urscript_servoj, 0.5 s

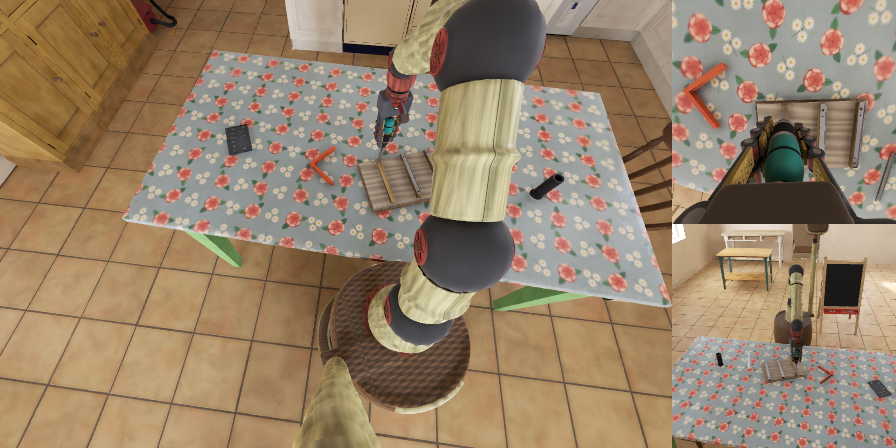R joints 19 15 29 87 1 49 -15, 587 -192 927, 2 1 -100, -8 -100 -1, 34. Torso joints 164. Base. Camera 33 171 1632, 38 -13 -91, -31 -95 0
servoj([0.3387, 0.2572, 0.5086, 1.5117, 0.0185, 0.8559, -0.2704])
rq_move(190)
set_torso([0.164])
set_base([0.000, 0.000, 0.0000])

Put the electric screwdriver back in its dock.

servoj([0.3363, 0.2608, 0.5114, 1.5116, 0.0032, 0.8495, -0.2581])
rq_move(255)
set_base([0.000, 0.000, -0.0001])
